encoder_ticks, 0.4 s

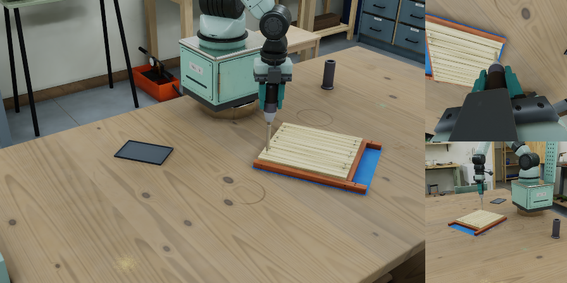R joints 62 42 58 131 121 -41 -106, 344 -120 184, -1 1 -100, -56 -83 0, 36. Camera 1258 -960 778, -71 50 -50, 58 82 0
2752,2525,2708,3535,3422,1580,840,36

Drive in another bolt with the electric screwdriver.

2745,2533,2693,3537,3405,1589,851,26
